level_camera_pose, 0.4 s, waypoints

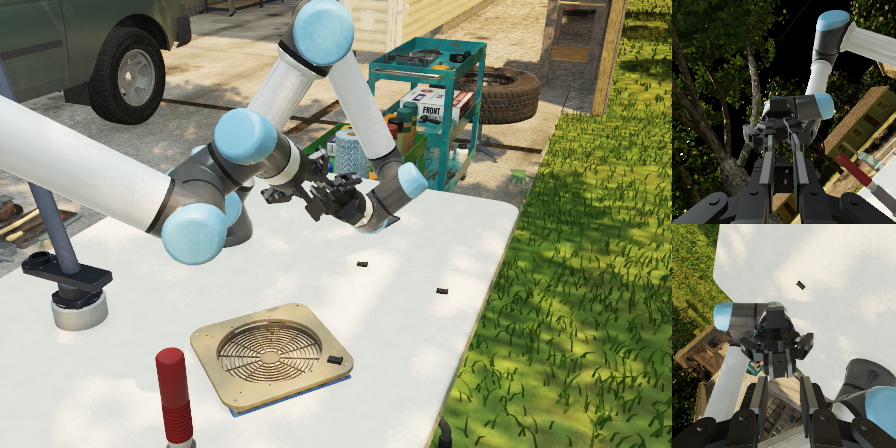R -46 443 1061, 28 58 77, -79 60 -17, 26. L -21 493 1161, -39 -57 -72, -73 67 -14, 15. Camera 732, 0 44 90, 100 -1 0
R489611515528558577421560483026 L495623540461443428427567486015

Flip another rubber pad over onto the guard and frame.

R490613519528557577422560484026 L492622538468440427421560485000
